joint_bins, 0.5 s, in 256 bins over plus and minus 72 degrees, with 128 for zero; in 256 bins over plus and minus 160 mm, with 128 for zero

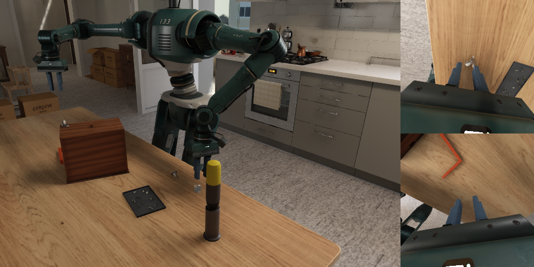R joints 90 52 -93 97 -91 87 -4, 483 -264 267, 1 -1 -100, 76 -65 1, 26. L joints 56 89 -104 114 -127 44 -55, 278 450 58, 13 9 -99, 98 -15 11, 26. Torso joints 477. Base. Camera 895 1104 577, -63 -68 -38, -73 68 1

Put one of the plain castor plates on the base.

128 128 128 128 128 128 128 61 121 127 126 136 95 127 86 61 128 128 128 128
